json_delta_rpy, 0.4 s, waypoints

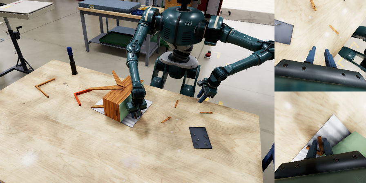R 556 -88 21, -13 -13 -98, 73 -68 -1, 23. L 350 246 125, -3 -31 -95, -88 -44 18, 30. Base. Camera 1321 270 860, -72 -33 -61, -42 91 1

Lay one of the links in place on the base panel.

{"right": {"position": {"x": -0.2, "y": 0.2, "z": 0.1}, "grip": 0.18}}
